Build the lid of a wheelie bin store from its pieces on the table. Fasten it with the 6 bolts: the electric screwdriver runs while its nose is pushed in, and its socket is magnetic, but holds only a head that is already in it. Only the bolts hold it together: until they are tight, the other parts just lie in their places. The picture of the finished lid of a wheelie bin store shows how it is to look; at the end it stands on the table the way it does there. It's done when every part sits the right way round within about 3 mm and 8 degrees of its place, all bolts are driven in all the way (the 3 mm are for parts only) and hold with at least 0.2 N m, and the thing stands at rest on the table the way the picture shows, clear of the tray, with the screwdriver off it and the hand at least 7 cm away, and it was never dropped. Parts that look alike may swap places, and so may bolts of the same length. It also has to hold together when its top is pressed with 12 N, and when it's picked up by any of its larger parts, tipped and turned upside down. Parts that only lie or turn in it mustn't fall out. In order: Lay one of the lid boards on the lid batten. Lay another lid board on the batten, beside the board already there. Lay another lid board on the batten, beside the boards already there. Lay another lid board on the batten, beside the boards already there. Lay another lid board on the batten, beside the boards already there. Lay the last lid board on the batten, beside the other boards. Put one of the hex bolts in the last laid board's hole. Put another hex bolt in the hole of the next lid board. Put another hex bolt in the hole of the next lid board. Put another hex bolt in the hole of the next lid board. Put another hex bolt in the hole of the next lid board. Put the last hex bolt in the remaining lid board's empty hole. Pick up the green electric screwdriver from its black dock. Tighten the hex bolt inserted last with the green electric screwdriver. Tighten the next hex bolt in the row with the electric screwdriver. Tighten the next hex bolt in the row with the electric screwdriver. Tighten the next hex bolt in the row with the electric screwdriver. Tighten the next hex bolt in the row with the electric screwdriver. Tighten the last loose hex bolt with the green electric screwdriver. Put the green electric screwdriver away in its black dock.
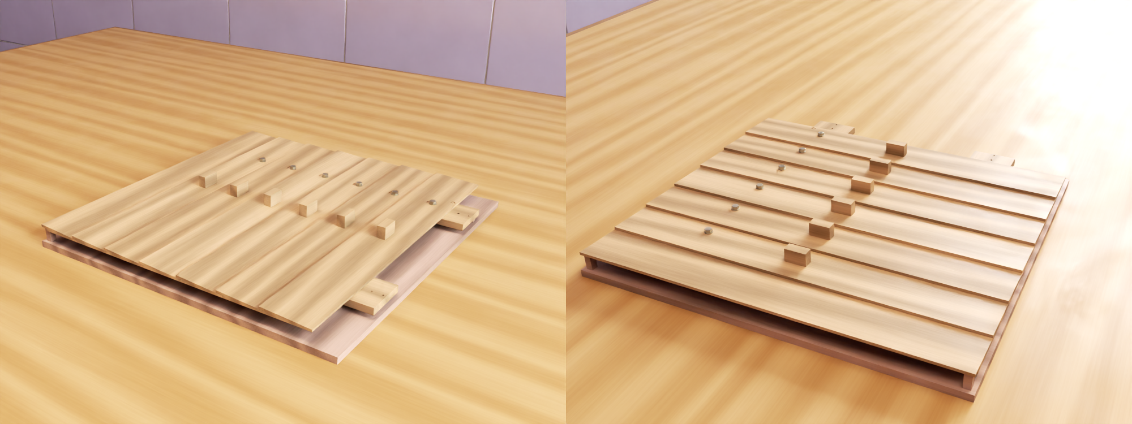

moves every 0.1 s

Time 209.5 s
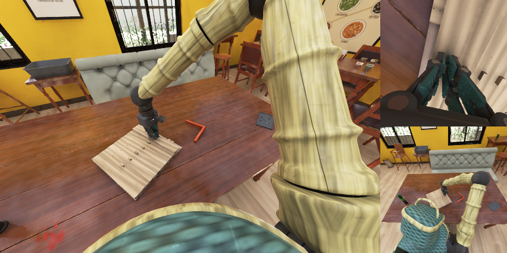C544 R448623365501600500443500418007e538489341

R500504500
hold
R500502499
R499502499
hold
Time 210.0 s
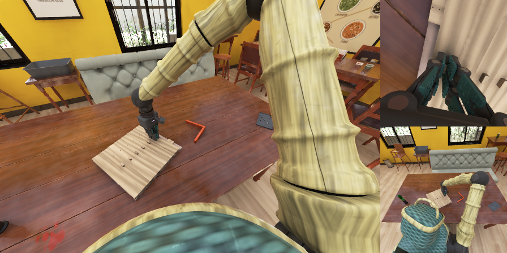C544 R448625365501600500444500417007e537490342

hold
R500500499
hold
R499500499499501500500
hold
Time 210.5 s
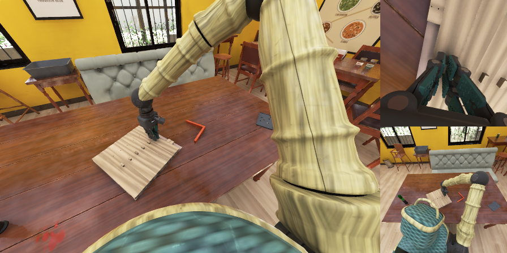C544 R447625365501600499443500418007e537490342

R499501499500499500500
hold
R500500499
R500501499
hold
hold
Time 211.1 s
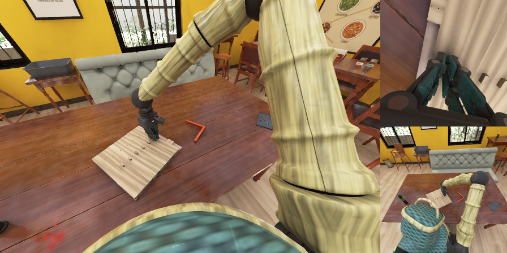C544 R447625365501600500444500417007e536490342

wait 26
R500500499500500500515
R500499499
hold
hold
R500499501
